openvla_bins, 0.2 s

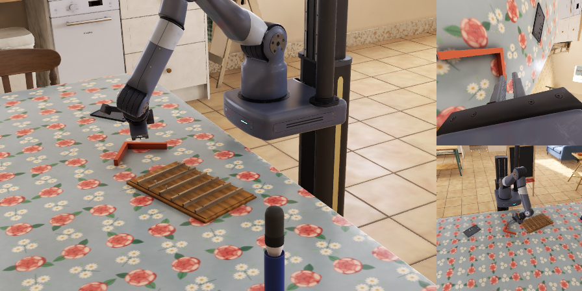R -228 -46 1878, -3 31 95, -16 -94 30, 16. Base. Camera 773, -3 -92 -40

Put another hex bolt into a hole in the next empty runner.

115 115 159 128 135 97 37 128 128 128
